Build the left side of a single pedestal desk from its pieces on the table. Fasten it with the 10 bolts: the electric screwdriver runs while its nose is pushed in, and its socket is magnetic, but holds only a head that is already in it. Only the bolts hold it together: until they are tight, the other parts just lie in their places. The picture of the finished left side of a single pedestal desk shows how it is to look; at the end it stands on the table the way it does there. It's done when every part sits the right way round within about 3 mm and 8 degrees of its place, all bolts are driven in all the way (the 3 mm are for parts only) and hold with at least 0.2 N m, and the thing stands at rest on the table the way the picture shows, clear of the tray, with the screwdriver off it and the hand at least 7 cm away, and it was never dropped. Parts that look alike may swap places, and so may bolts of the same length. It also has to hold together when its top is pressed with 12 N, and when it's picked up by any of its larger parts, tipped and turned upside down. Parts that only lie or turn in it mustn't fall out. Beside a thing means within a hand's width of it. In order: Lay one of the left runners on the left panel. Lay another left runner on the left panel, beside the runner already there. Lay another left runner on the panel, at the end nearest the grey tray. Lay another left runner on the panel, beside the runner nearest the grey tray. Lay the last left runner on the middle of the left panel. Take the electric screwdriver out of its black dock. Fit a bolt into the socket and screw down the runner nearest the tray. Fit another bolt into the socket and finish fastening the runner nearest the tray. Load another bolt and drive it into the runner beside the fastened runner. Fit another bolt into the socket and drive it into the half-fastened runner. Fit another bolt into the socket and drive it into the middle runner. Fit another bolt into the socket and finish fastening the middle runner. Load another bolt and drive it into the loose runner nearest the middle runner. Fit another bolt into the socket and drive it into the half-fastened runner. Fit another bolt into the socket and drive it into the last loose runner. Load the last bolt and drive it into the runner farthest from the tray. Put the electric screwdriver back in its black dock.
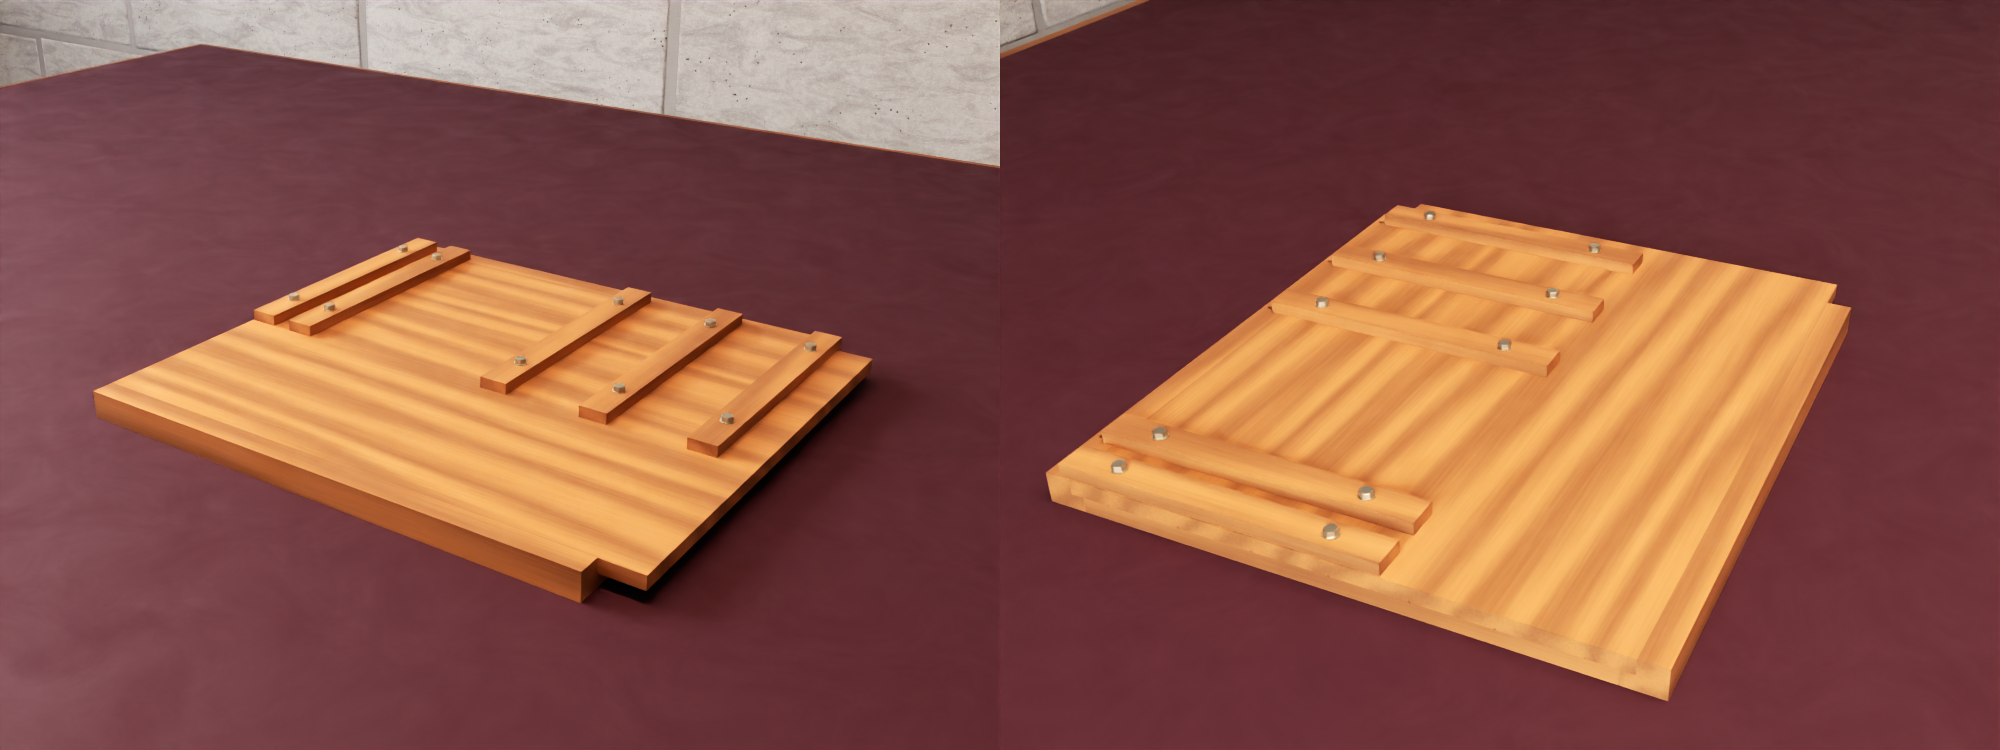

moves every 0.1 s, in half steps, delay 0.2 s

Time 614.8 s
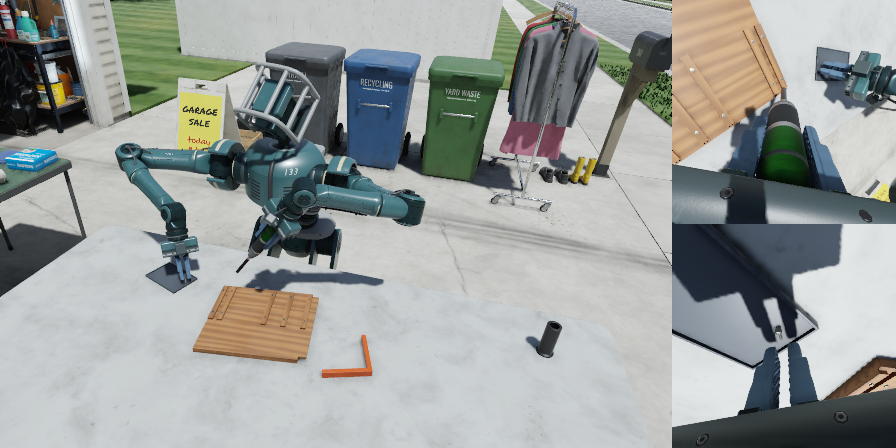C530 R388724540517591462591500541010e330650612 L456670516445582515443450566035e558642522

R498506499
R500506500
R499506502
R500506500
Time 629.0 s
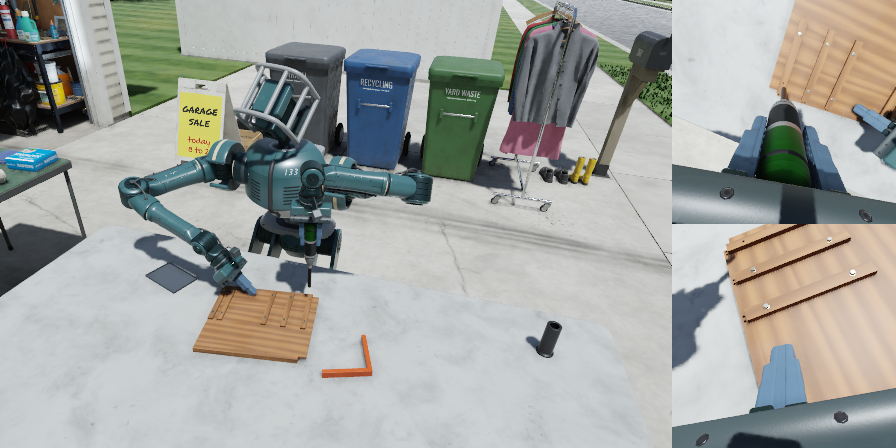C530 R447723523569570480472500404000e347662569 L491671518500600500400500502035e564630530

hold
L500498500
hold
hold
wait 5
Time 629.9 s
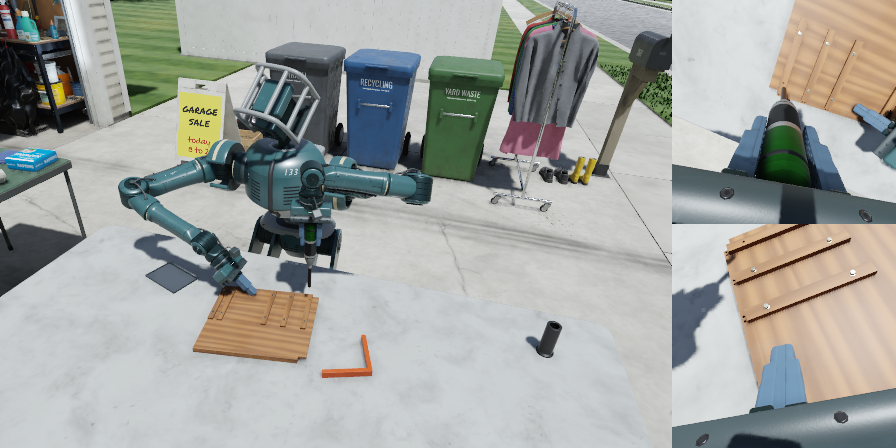C530 R447723523569570480472500404000e347662569 L491671518500600500400500502035e564630530

hold
hold
hold
hold
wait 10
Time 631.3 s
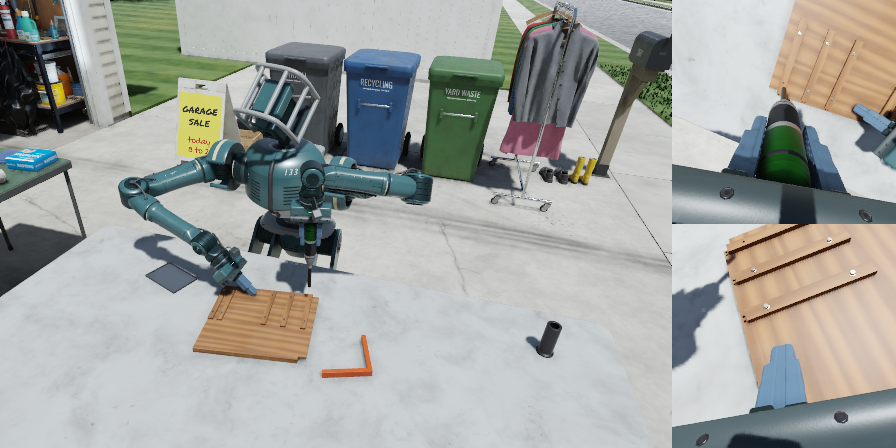C530 R447723523569570480472500404000e347662569 L491671518500600500400500502035e564630530

hold
hold
hold
hold
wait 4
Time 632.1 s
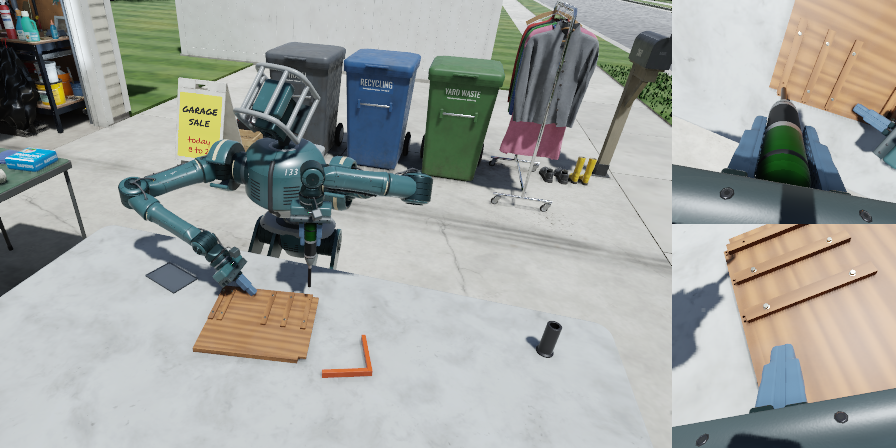C530 R447723523569570480472500404000e347662569 L491671518500600500400500502035e564630530

hold
hold
hold
hold
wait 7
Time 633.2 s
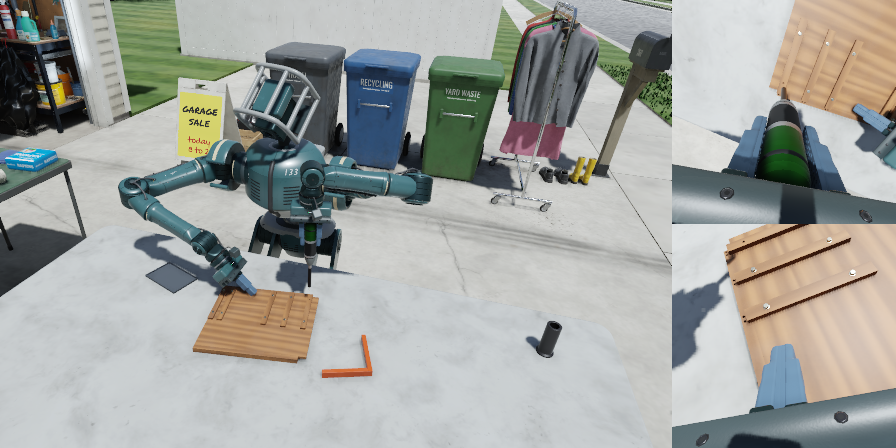C530 R447723523569570480472500404000e347662569 L491671518500600500400500502035e564630530

L501502498
L500512500
L500522500
L501526498
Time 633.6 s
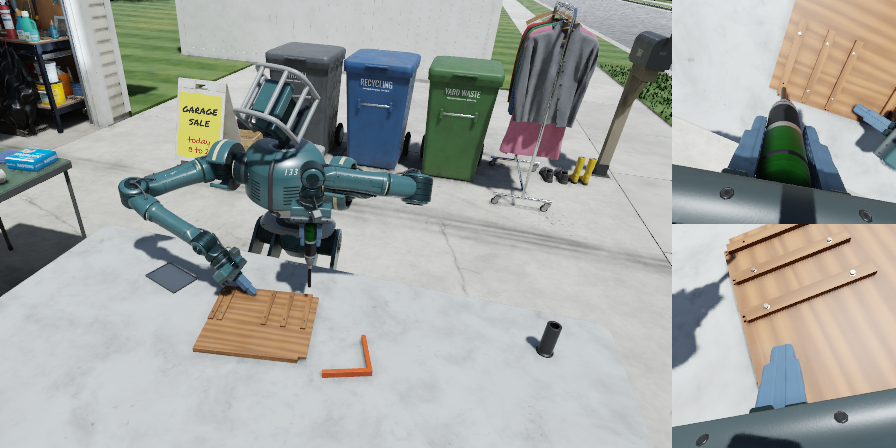C530 R447723523569570480472500404000e347662569 L491672518500600500400500502035e564631530

L501526496
L501522498
L501518498
L501512498
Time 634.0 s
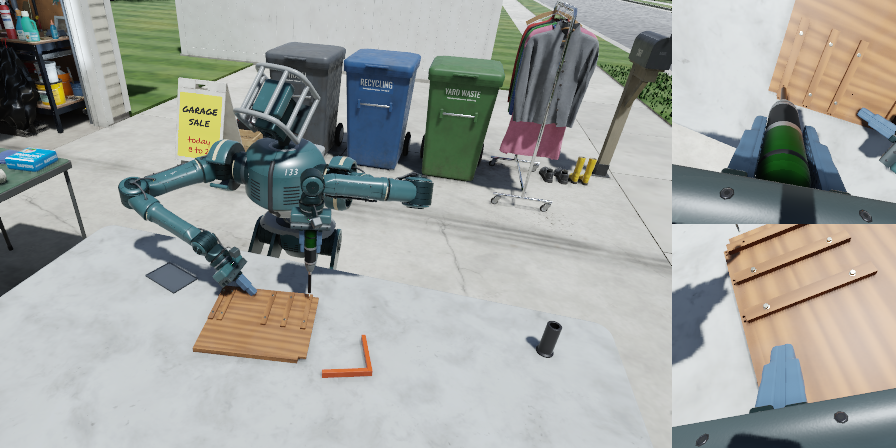C530 R447723523569570480472500404000e347662569 L491678517500600500400500502035e565633529

L500506500
L500502500
hold
L500500500
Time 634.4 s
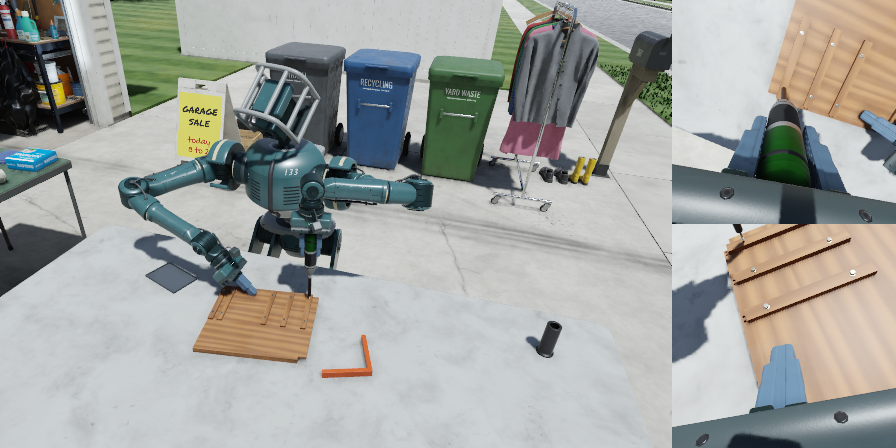C530 R447723523569570480472500404000e347662569 L491680517500600500400500502035e565634529

hold
L500500500
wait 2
L500500500
hold
L500500500
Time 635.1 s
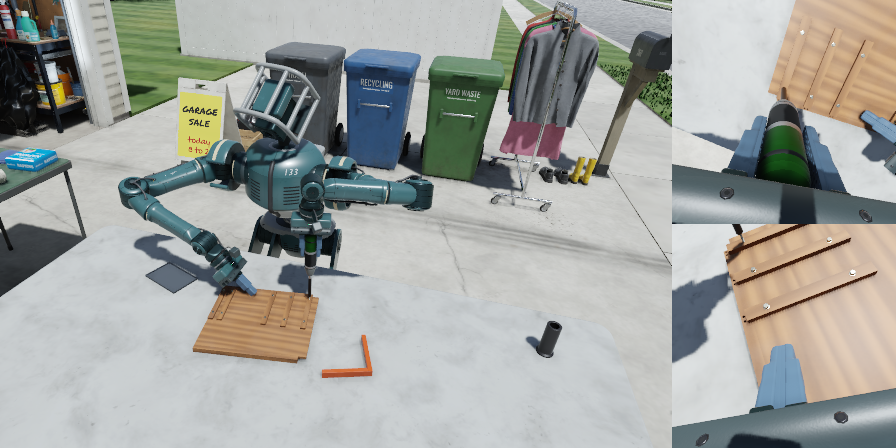C530 R447723523569570480472500404000e347662569 L491681518500600500400500502035e565634529

L500500500
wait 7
L500500500
L498502499
L499504497
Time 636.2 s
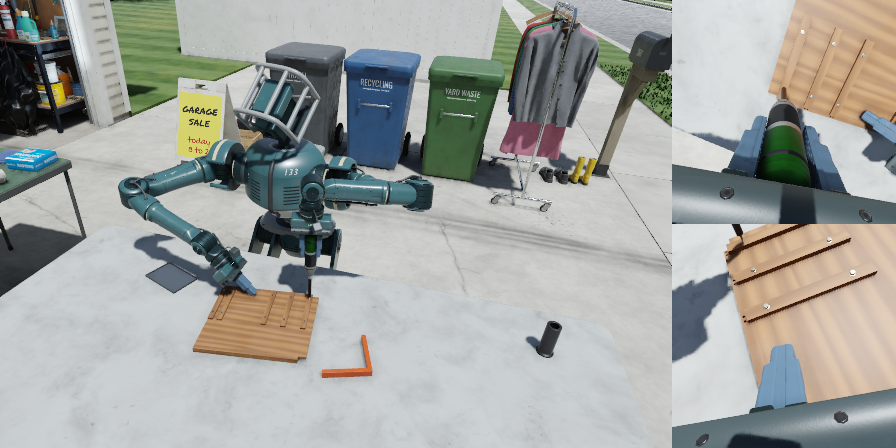C530 R447723523569570480472500404000e347662569 L491681518500600500400500502035e565635529

L501504498
L500504500
hold
L500500500
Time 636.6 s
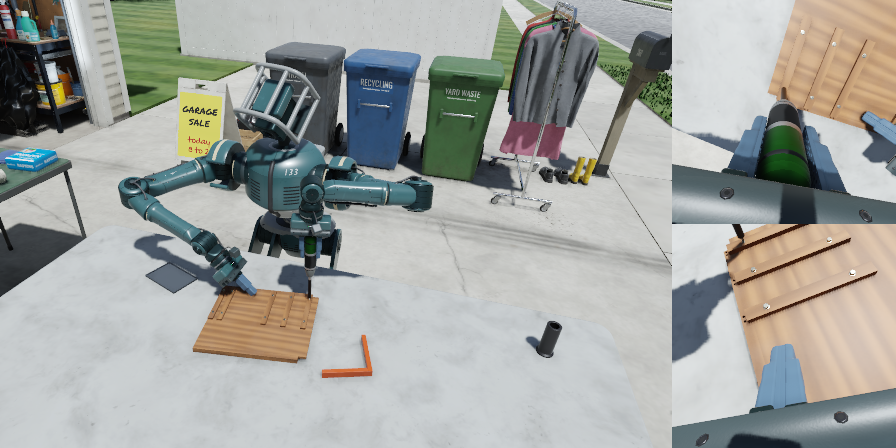C530 R447723523569570480472500404000e347662569 L491682518500600500400500502035e565635529

L500500500
hold
L498504499
L501506498
L501508498
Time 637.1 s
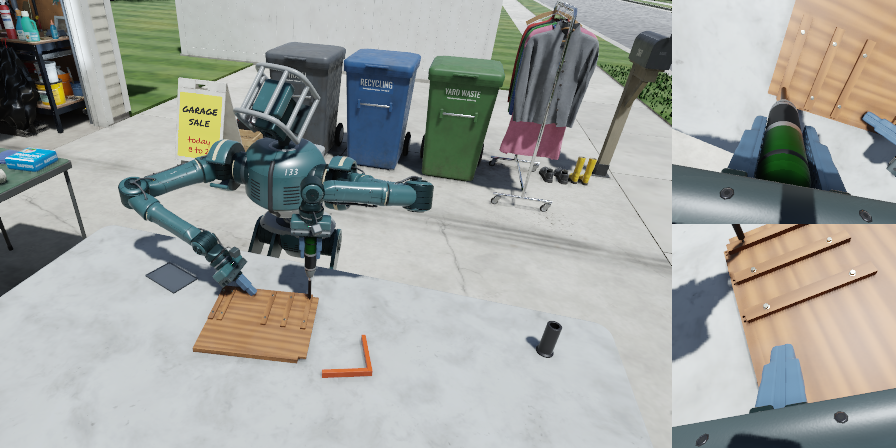C530 R447723523569570480472500404000e347662569 L491683518500600500400500502035e565635529

L502510501
hold
hold
L501506498
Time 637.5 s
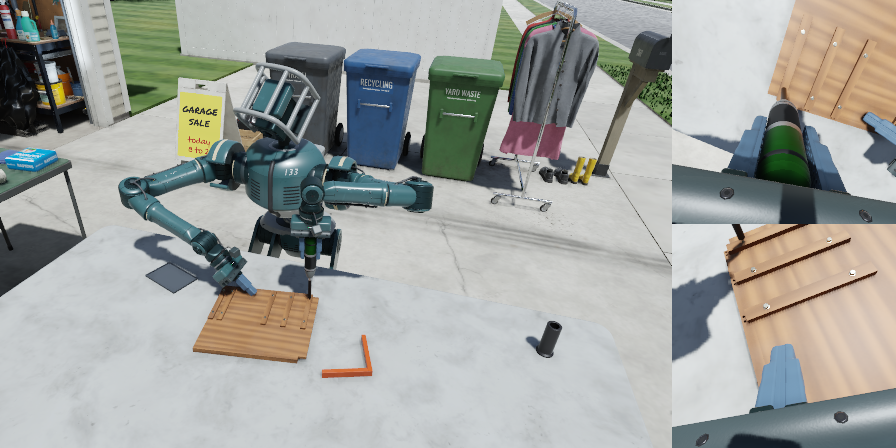C530 R447723523569570480472500404000e347662569 L491683518500600500400500502035e565636529

L501508498
hold
L500508500
hold
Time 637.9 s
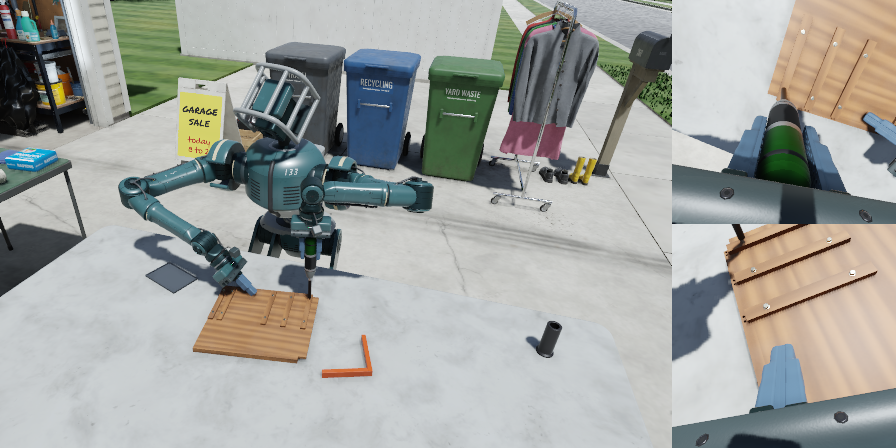C530 R447723523569570480472500404000e347662569 L491683518500600500400500502035e565636529

hold
hold
hold
hold
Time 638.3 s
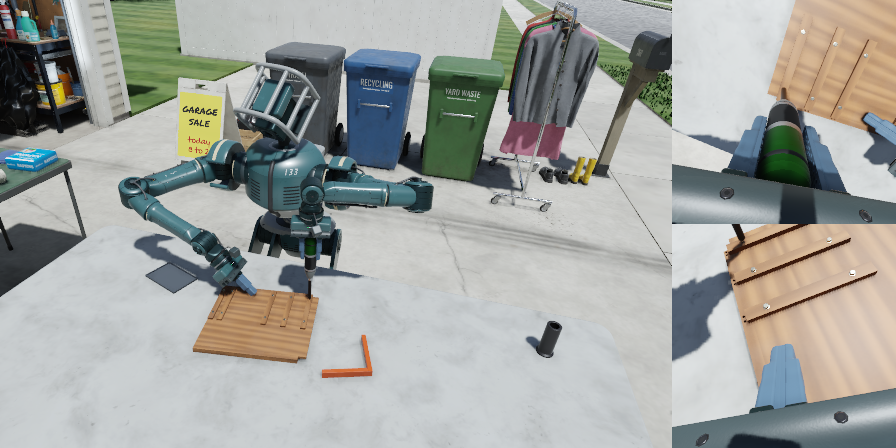C530 R447723523569570480472500404000e347662569 L491683518500600500400500502035e565636529

L500508500
hold
hold
hold
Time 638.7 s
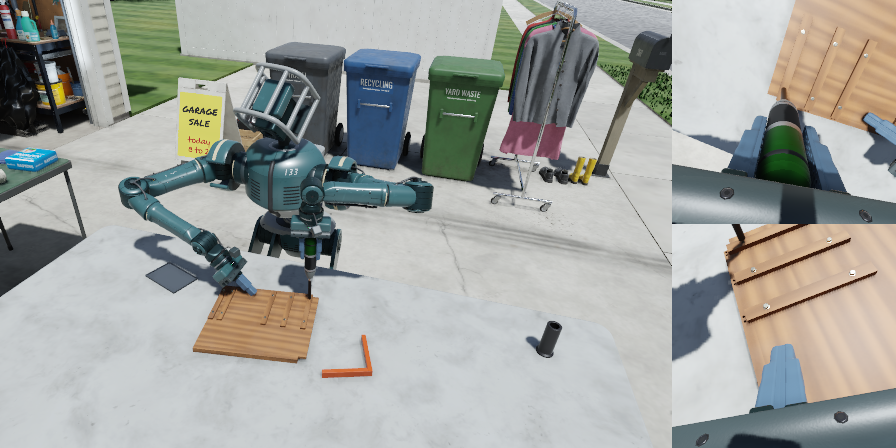C530 R447723523569570480472500404000e347662569 L491684518500600500400500502035e565636529

hold
hold
hold
hold
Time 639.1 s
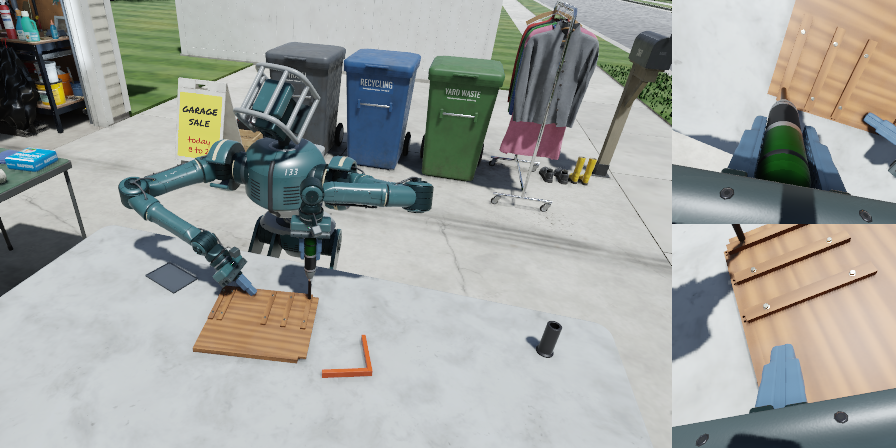C530 R447723523569570480472500404000e347662569 L491684518500600500400500502035e565636529

L500508500
hold
L501508498
Le501496503
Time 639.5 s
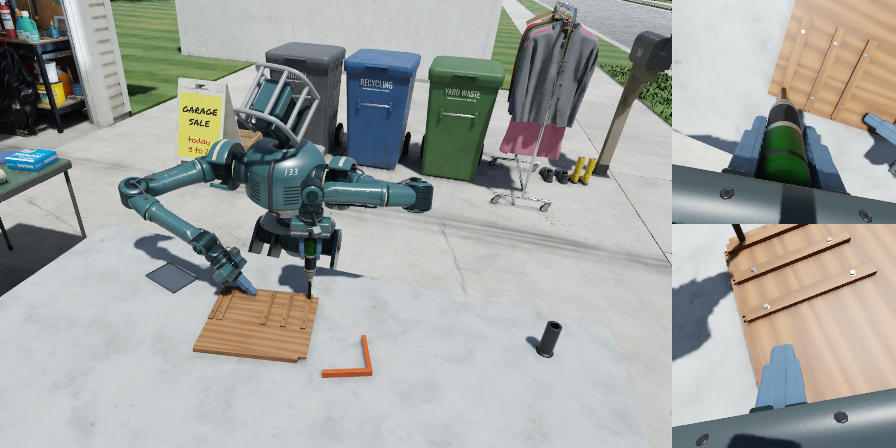C530 R447723523569570480472500404000e347662569 L491684518500600500400500502035e565636529

hold
hold
hold
hold
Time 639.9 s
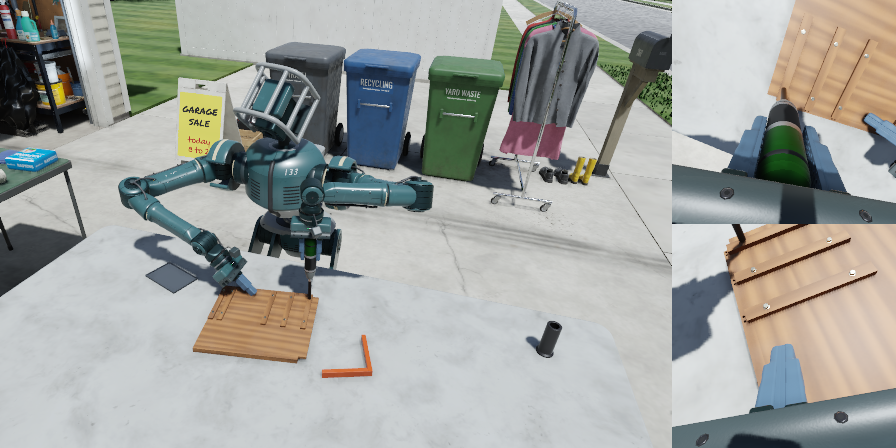C530 R447723523569570480472500404000e347662569 L491684518500600500400500502035e565635529

hold
L501508498
hold
hold
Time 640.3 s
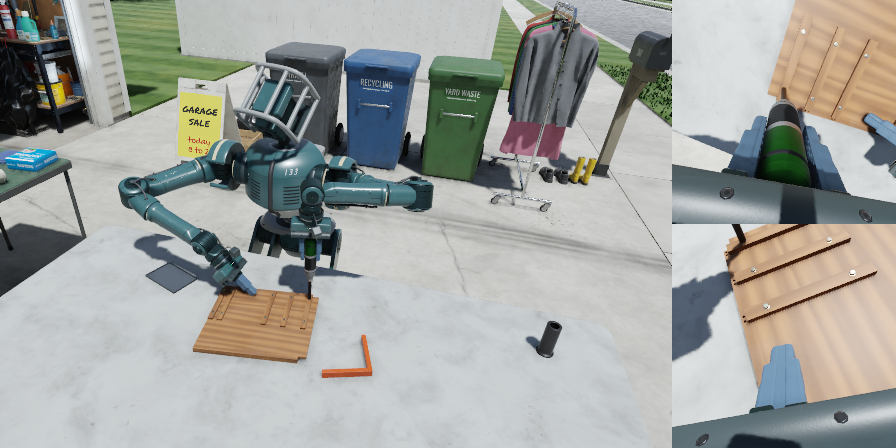C530 R447723523569570480472500404000e347662569 L491684518500600500400500502035e565635529

hold
L500508500
hold
hold
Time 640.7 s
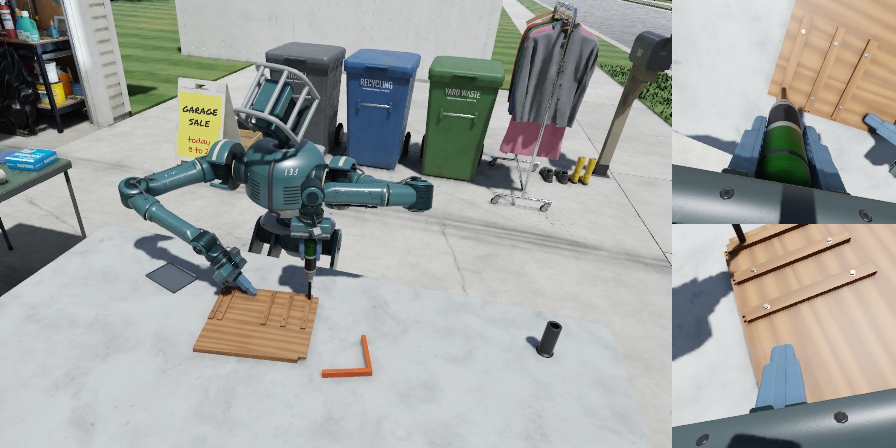C530 R447723523569570480472500404000e347662569 L491684518500600500400500502035e565635529

hold
hold
hold
hold
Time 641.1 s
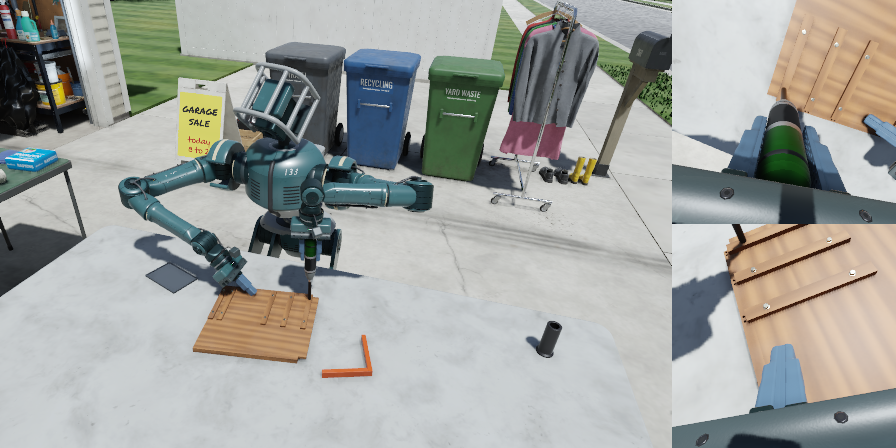C530 R447723523569570480472500404000e347662569 L491684518500600500400500502035e565635529

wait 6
L501504498
L500500500
L500496500
L500492500
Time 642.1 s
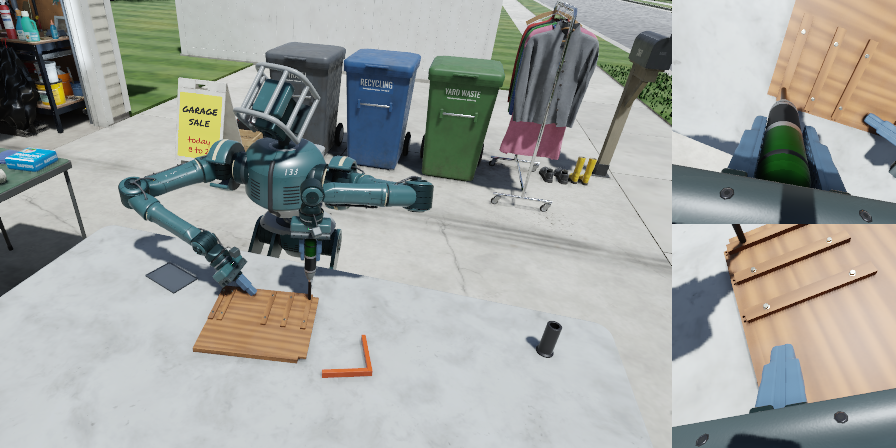C530 R447723523569570480472500404000e347662569 L491684518500600500400500502035e565635529

L500482500
L502470501
L505462498
R500506500 L511462493500498500500
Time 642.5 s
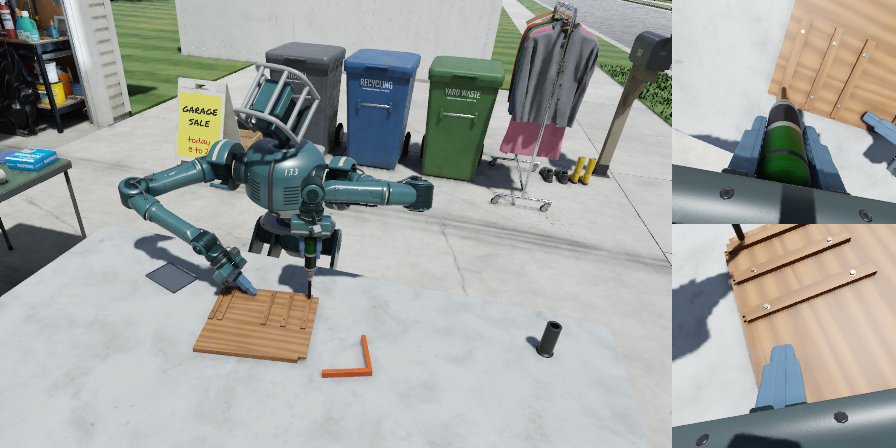C530 R447723523569570480472500404000e347662569 L491681518500600500400500502035e565634529

R500496500 L522460484500494500500
R498482499 L540462476500492500500
R493464502499500502500 L560466466500488500500
R480456508500498506500 L578472457500486500500e543514536
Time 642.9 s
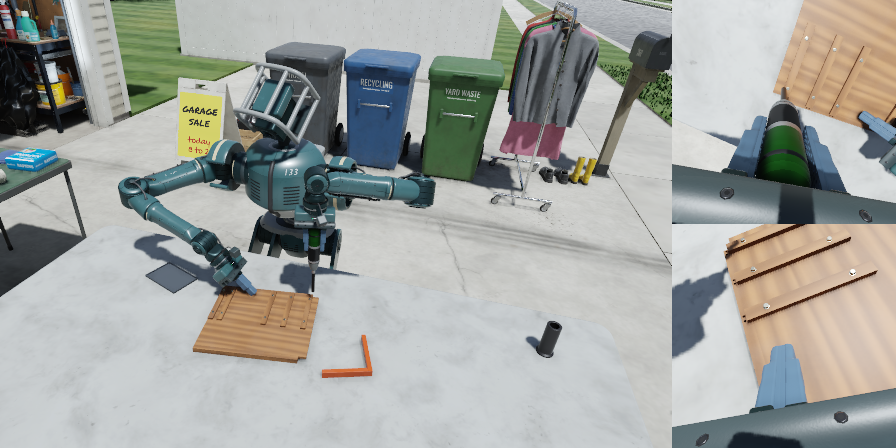C530 R447722523568570480472500404000e347661569 L496673515500600500400500499035e568633532

R461456514501498511500 L587476449500484500500
R442456520502496518500 L592476447498482499500
R419458532504496527500 L597476446499482497500
R405460537506494532500 L599476445501482498500
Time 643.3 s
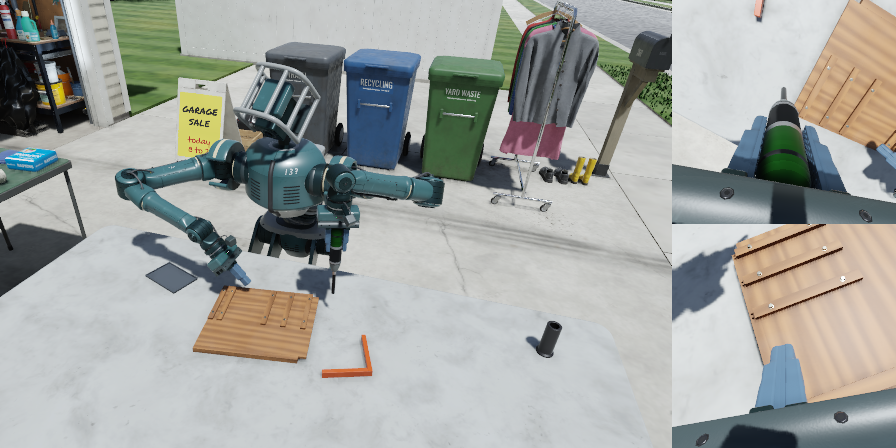C530 R439712526563576482473499404000e343654575 L514667505499600500401499487035e576637540

R396462538505494534500e473456560 L598478447500482500500
R397464536508492532500 L596480448498482499500
R399464537508492532500 L593480450499482497500e508498513
R399462537507494534500 L592480447501482498500e503486510
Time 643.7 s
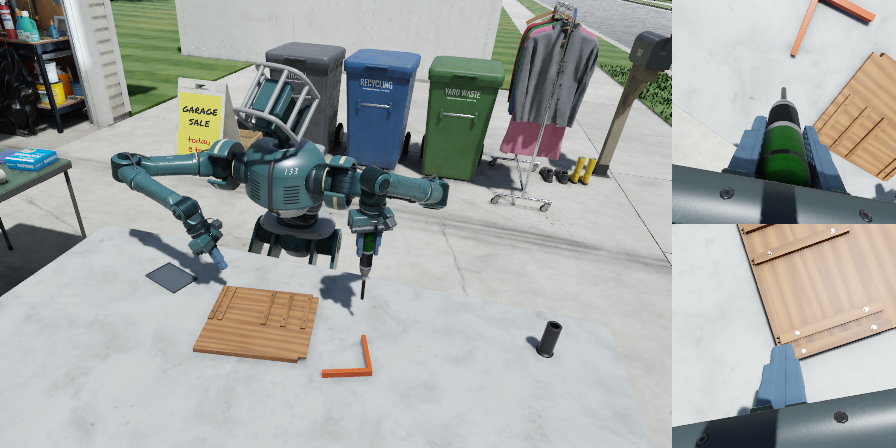C530 R418704534544589487478497403000e336645588 L535663494499600500403499474035e581641544

R398462539507494534500 L590478446499482497500e498480506
R400462540508492532500 L590478448499482497500
R400464538510492531500 L585480449499484497500e488480492
R404464533509494530500 L578482453498486499500
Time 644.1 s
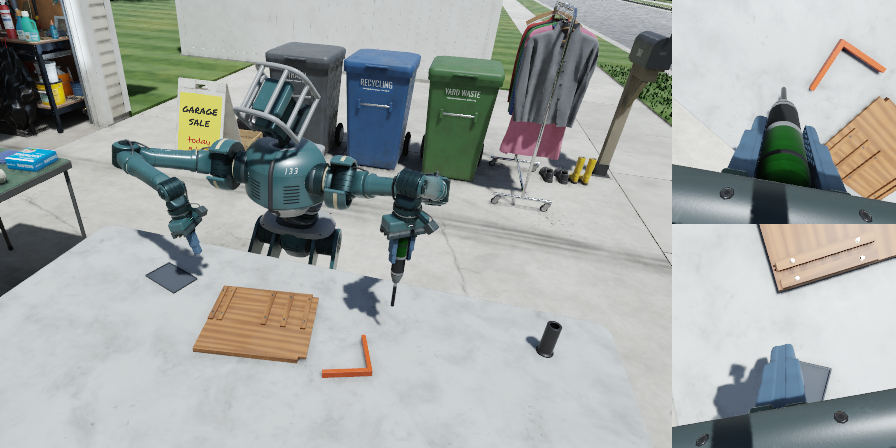C530 R397695542523597493484497401000e333641600 L555659483500600501408500461035e580638545

R421470528508494526500 L564486461498488499500
R439476524507496522500 L548490472499490497500
R458484517505496516500 L529492483499494497500
R473492512503498510500 L513494492
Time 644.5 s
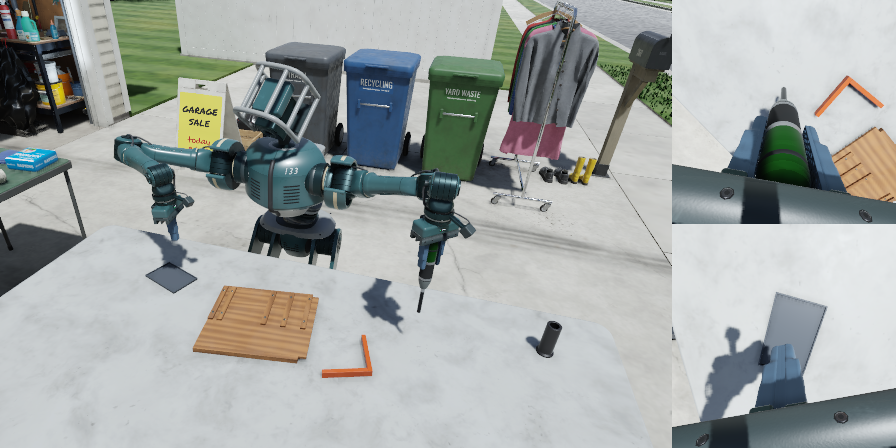C530 R380689548505600499488500401000e332640608 L569656475499600501412500453035e577634542

R487498506 L505496498
hold
hold
hold
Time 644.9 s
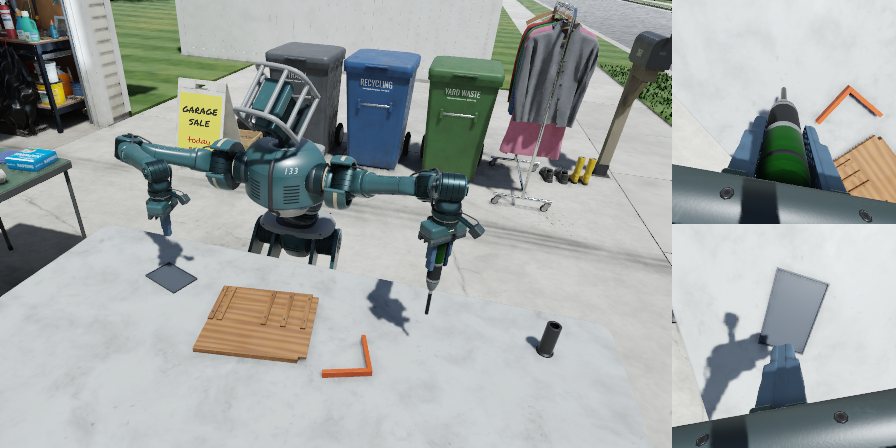C530 R377687550501600500489500401000e331640609 L571656474500600500412500452035e577634542

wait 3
B500501500
B499504500
B498507500
B496511500
L500498500 B495515500
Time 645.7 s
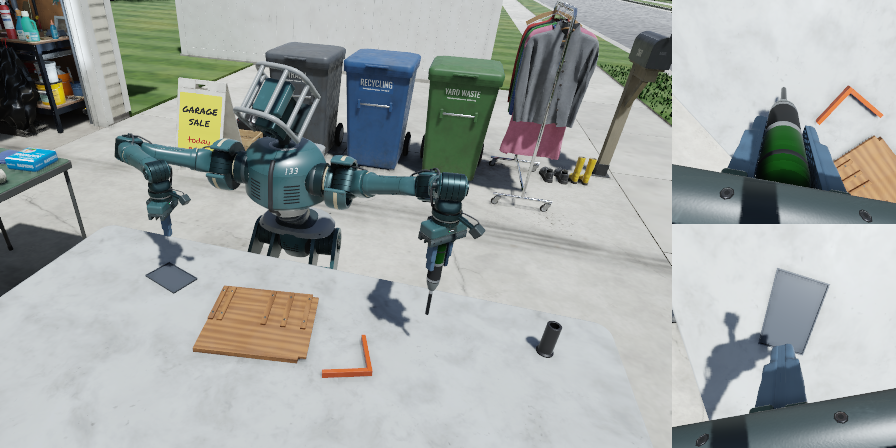C530 R378688549501600500489500401000e333640609 L572656474500600500412500452035e578634542

B494519500
B493522500
B492526500
B492528500
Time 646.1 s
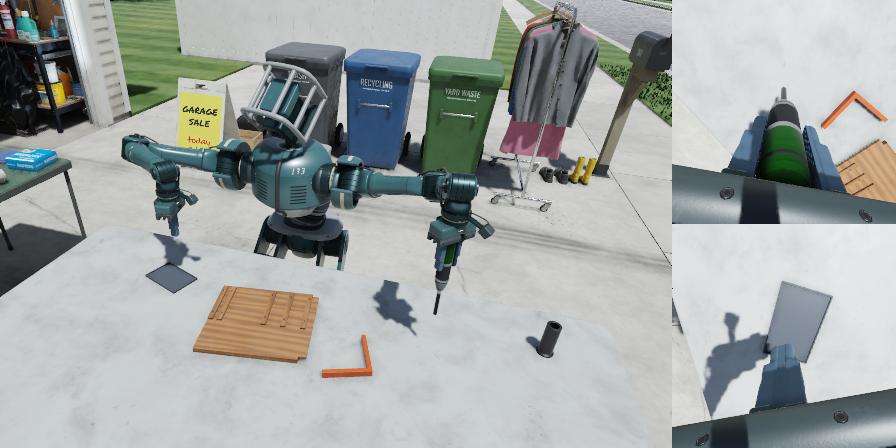C530 R385688550501600500489500401000e341640609 L579656474500600500412500452035e586634542

B491530500
B490533500
B489535500
B489536500
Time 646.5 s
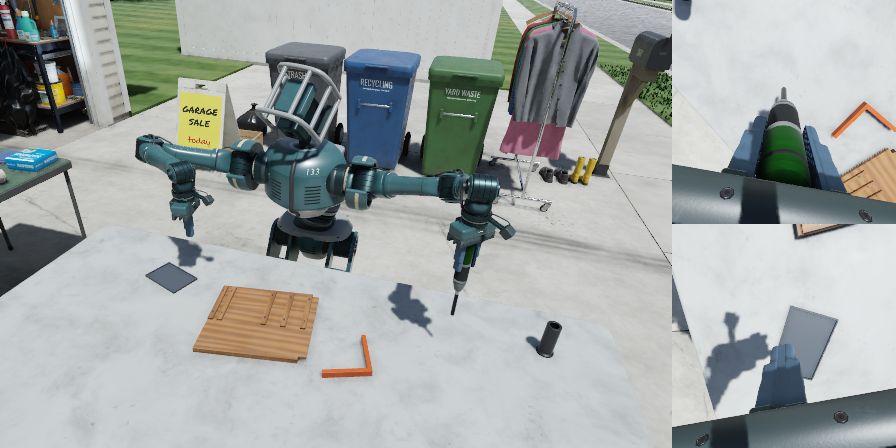C530 R397688550501600500489500401000e354640609 L592656474500600500412500452035e600634542

B489538500
B488539500
B488540500
B488540500
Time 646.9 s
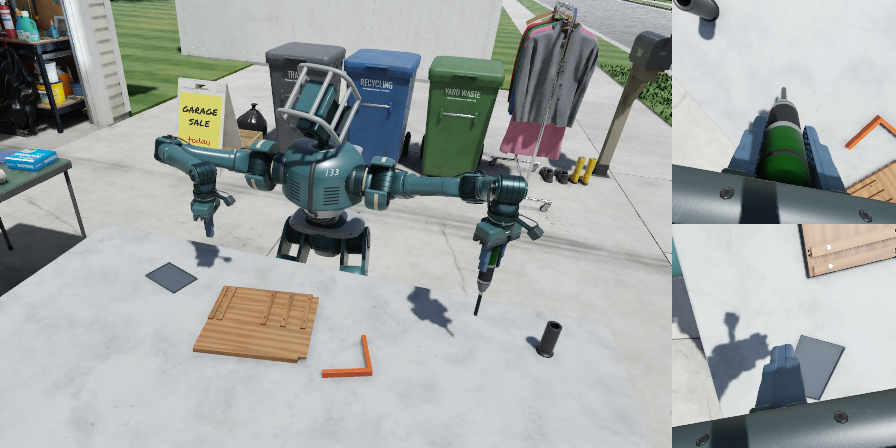C530 R414688550501600500489500401000e371640609 L609656474500600500412500452035e616634542

B488539500
B488538500
B488537500
B489536500
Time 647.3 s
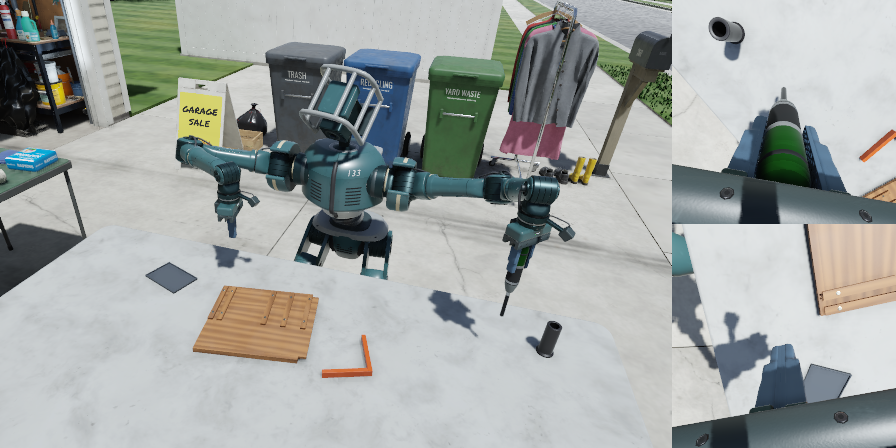C530 R432688550501600500489500401000e389640610 L626656475500600500412500452035e634634543

B490535500
B490533500
B491530500
B491527500
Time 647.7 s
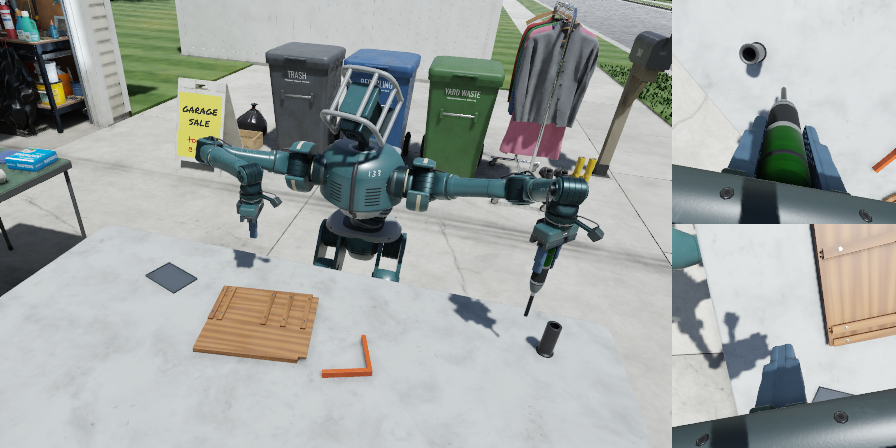C530 R448688551501600500489500401000e405640610 L642656475500600500412500452035e650634543

B492525500
B493522500
B495518500
B496515500
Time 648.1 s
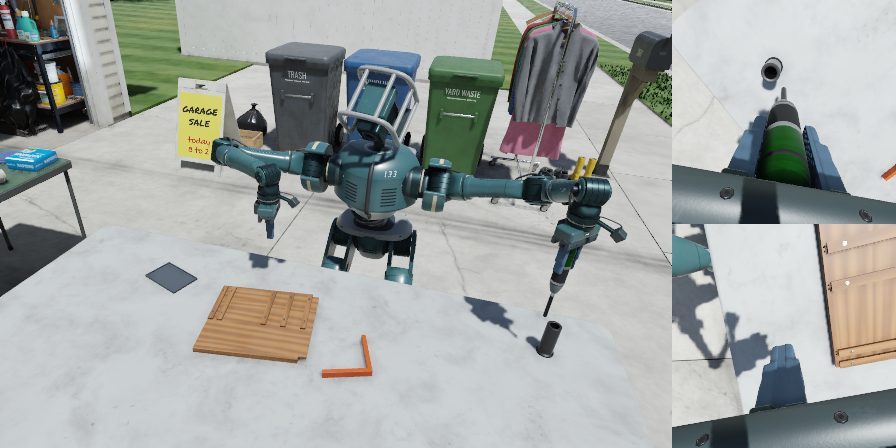C530 R460688551501600500489500401000e416640610 L655656475500600500412500452035e661634543

B497511500
B498507500
B499503500
hold
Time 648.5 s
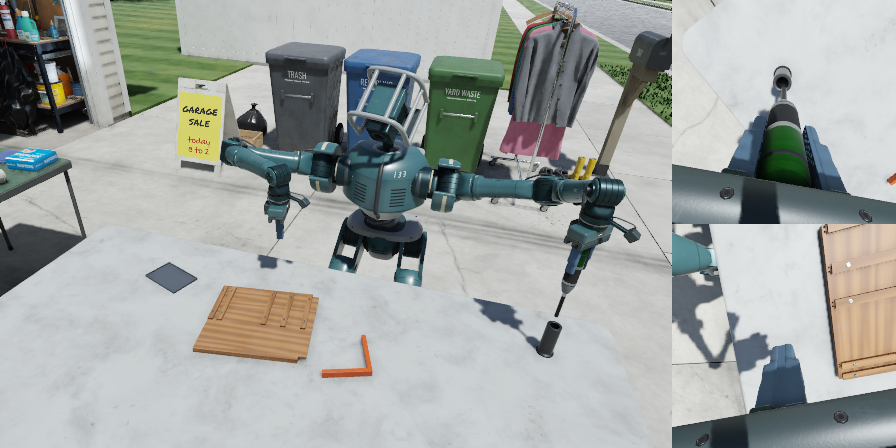C530 R466687551501600500489500401000e421640610 L661656475500600500412500452035e666634543

hold
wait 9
L500498500
L500504500
L500514500
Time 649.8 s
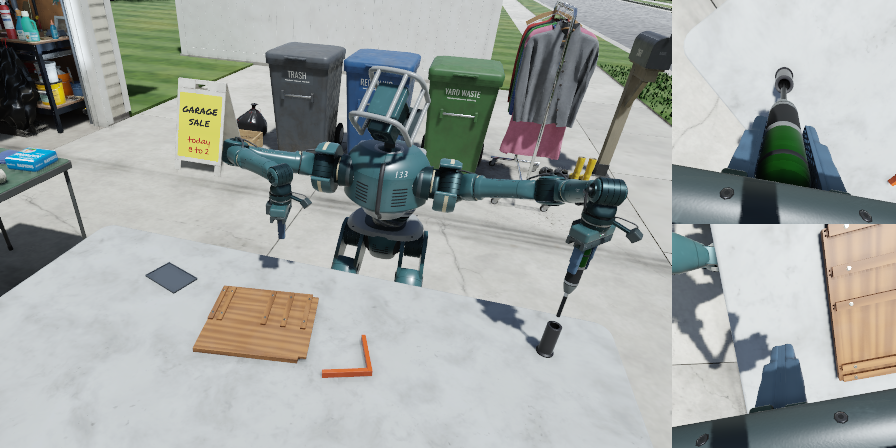C530 R466688551501600500489500401000e421640610 L661656475500600500412500452035e667634543

L502528501
L503542499
L501556498
L498566499
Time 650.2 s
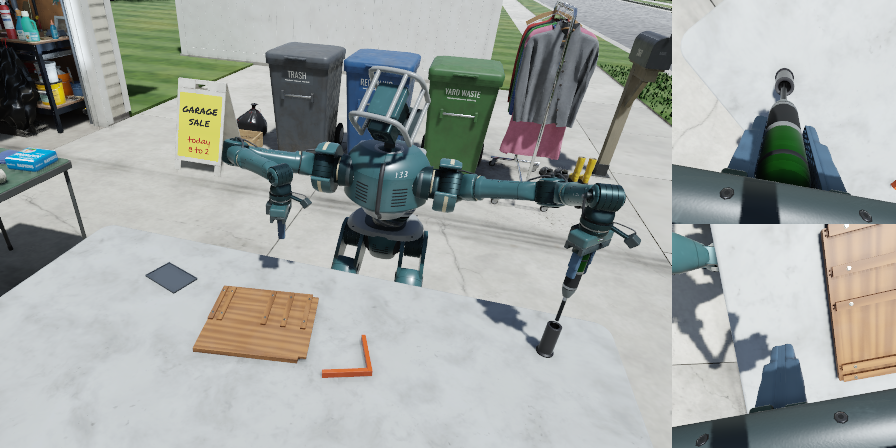C530 R466688551501600500489500401000e421640610 L661662475500600500412500452035e668637544

L498568499
L500566500
L500552500
L500536500
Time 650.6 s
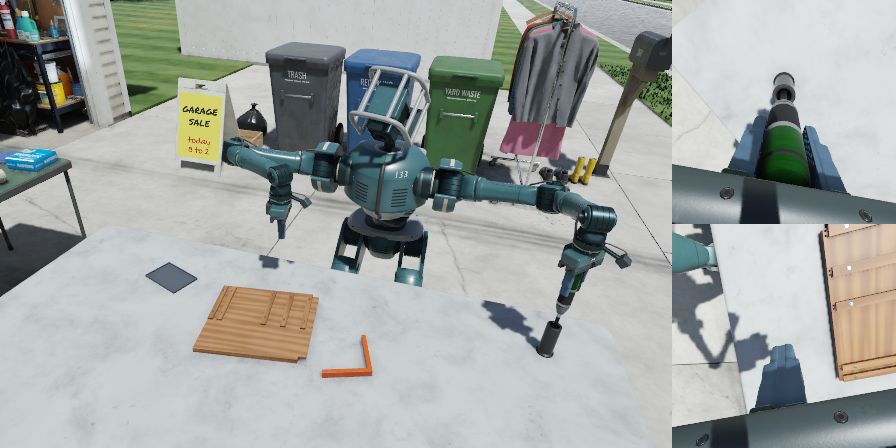C530 R466688551501600500489500401000e421640610 L661677475500600500412500452035e671643547

L499520502
L499510502
hold
hold
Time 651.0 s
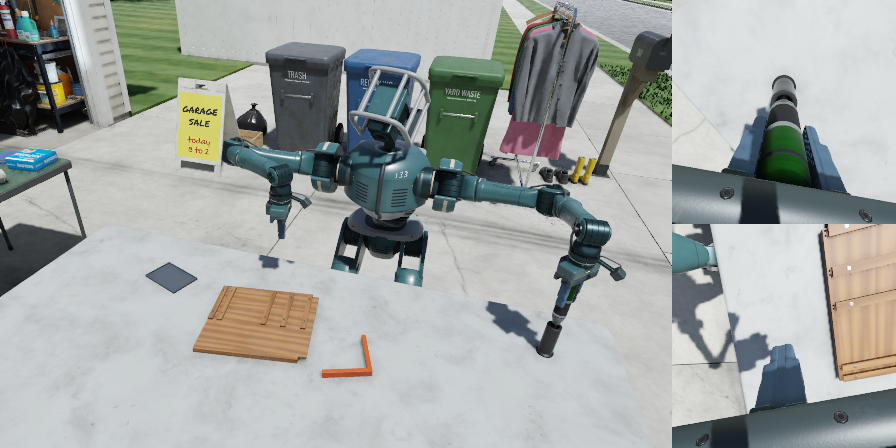C530 R466688551501600500489500401000e421640610 L661683475500600500412500452035e672645548

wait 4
L498500499
L498504499
L497506501500498500500
L499506502
L501504503
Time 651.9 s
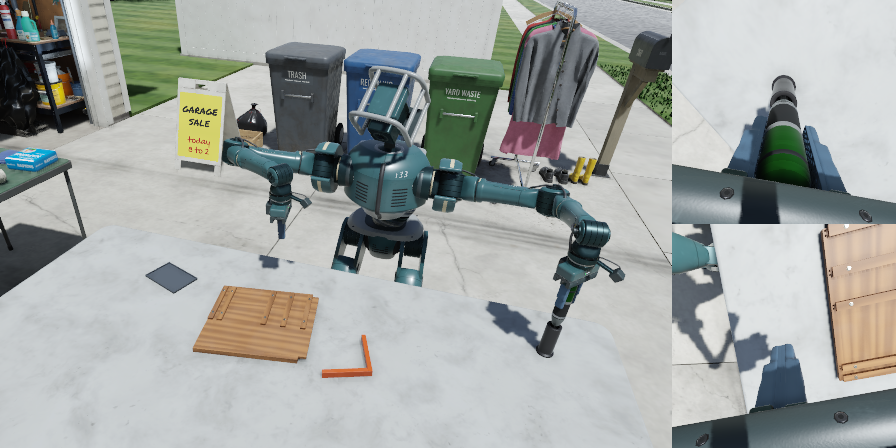C530 R466688551501600500489500401000e421640610 L661684475500600500412500452035e672645548

L499502502
L499502502
L500502500
L500504500
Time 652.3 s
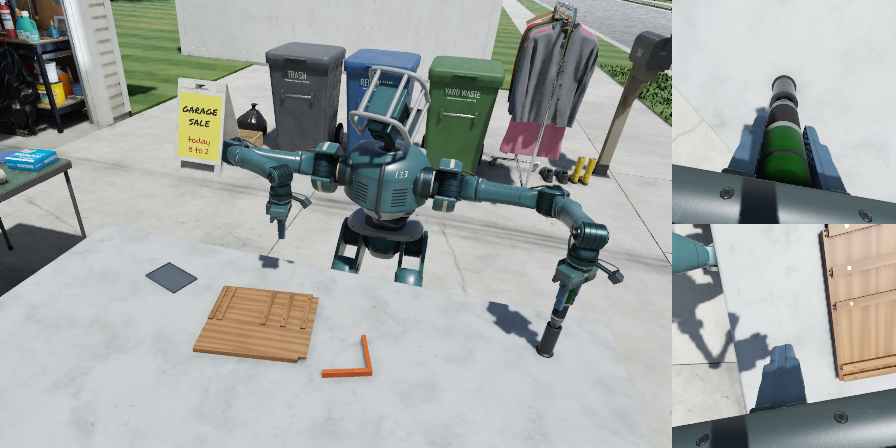C530 R466688551501600500489500401000e421640610 L661685475500600500413500452035e673645548

L499504502
L499504502
L499504502
L499504502
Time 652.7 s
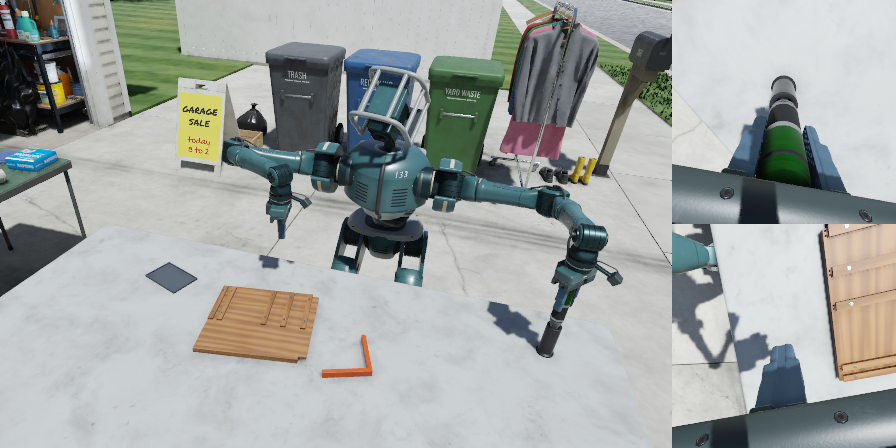C530 R466688551501600500489500401000e421640610 L661687475500600499413500451035e673646548

L499504502
hold
hold
hold
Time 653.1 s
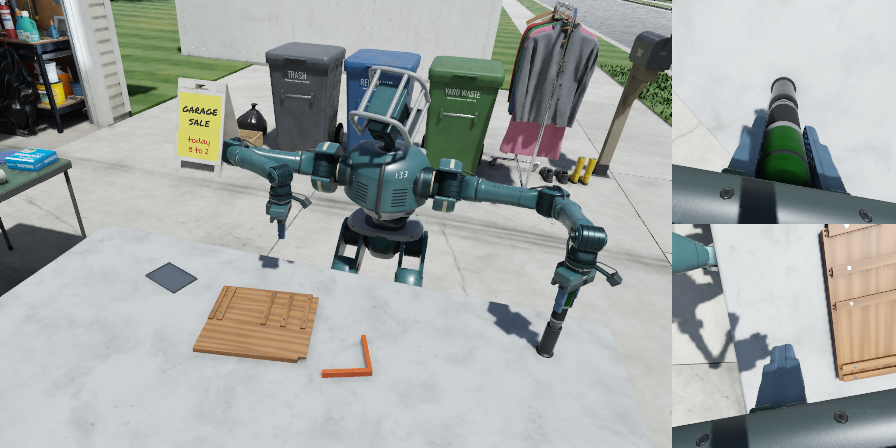C530 R466688551501600500489500401000e421640610 L661688475500600499413500451035e673646549

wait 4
L499502504502500501521
hold
L499502502
hold
hold
